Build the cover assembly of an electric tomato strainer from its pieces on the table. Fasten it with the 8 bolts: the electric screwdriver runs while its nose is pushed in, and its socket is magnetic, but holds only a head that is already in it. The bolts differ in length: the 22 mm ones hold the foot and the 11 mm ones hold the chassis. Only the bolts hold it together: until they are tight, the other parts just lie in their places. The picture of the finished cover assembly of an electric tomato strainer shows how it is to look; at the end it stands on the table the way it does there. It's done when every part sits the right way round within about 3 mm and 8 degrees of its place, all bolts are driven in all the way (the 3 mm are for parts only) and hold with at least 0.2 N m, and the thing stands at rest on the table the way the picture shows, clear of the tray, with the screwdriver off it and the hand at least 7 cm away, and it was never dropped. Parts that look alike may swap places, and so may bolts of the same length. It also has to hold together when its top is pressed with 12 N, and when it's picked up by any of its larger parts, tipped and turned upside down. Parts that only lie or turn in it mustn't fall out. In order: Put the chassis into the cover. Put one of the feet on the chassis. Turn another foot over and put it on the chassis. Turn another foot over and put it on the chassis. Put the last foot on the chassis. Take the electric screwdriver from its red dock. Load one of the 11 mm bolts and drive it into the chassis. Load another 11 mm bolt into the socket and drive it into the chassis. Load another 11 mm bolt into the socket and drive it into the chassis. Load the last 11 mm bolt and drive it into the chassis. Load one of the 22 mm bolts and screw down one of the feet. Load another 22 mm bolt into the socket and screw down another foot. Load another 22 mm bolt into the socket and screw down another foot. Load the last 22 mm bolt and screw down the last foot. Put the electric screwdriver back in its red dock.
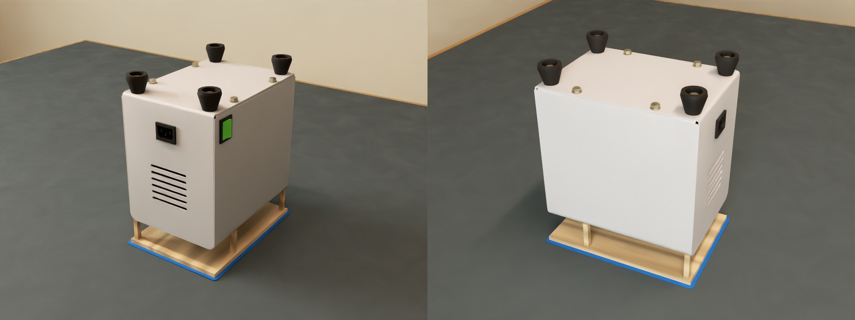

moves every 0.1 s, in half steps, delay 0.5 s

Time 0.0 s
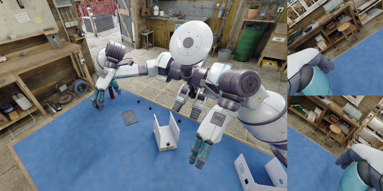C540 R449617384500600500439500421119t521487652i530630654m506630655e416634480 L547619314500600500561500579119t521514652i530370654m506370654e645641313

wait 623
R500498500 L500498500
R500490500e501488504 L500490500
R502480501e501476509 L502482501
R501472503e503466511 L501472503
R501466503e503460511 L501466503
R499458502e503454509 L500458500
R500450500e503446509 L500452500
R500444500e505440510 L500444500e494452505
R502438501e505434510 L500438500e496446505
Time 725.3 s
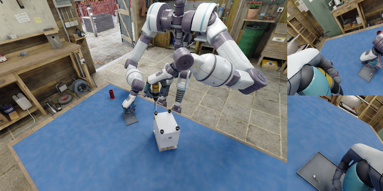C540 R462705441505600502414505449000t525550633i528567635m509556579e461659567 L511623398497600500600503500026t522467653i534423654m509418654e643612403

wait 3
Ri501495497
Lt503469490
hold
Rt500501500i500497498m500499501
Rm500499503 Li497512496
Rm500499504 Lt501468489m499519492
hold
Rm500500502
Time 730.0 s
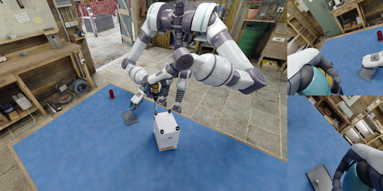C540 R473690437463593500443478421000t525550633i528567635m509555584e455655560 L511623398497600500600503500026t522467653i533423654m508418654e642612402

R527478494502474526500
R525478493504474528500
R527478494504474528500 L501498503
R527478494502474526500 L497496518
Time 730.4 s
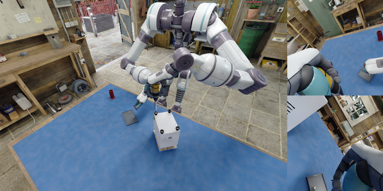C540 R478686435447585494462470412000t525550633i528567635m509555584e453653558 L511623398497600500600503500026t522467653i533423654m508418654e643612402

R525478495502474526500 L491494535
R525480495502474528500e478478489 L486492557
R526480496502474528500 L486492571
R527480494502474526500 L482490578501500503500
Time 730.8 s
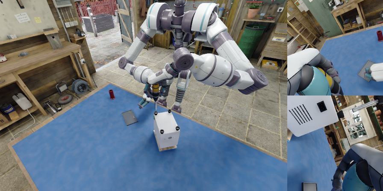C540 R485680432431571483490467406000t525550633i528567635m509555584e449649554 L511623398497600500600503500026t522467653i533423654m508418654e643612403

R527482494504474526500 L479490579
R525480493504474526500 L481490574
R525480493502474528500e477474487 L484494564
R525482493502474528500i501496498 L491506543
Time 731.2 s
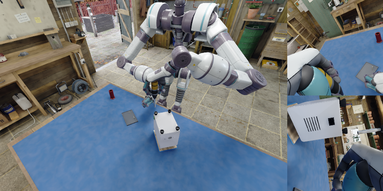C540 R490675430423556470515469406000t525550633i528567635m509555584e445645552 L509622407497600500600503500026t522467653i533423654m508418654e640614403

R525482495502474526500 L496516520
R523482495502474526500 L501514504502500501500
R521482494503476524500
R516484495502482520500
